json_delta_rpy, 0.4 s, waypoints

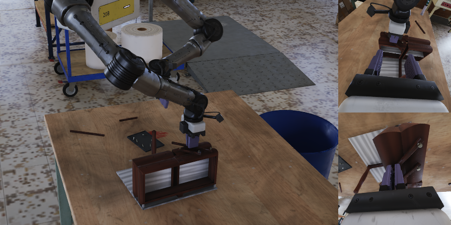R 483 -67 179, 0 0 -100, 85 -52 0, 6. L 342 18 274, 80 -47 -36, -51 -86 0, 54. Base. Camera 1321 -1507 1174, -49 74 -46, 83 56 2

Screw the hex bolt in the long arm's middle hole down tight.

{"right": {"position": {"x": -0.9, "y": 0.3, "z": -1.0}, "rotation": {"roll": 0.0, "pitch": 0.0, "yaw": -7.0}, "grip": 0.00}, "left": {"position": {"x": -0.5, "y": 0.1, "z": -0.2}}}
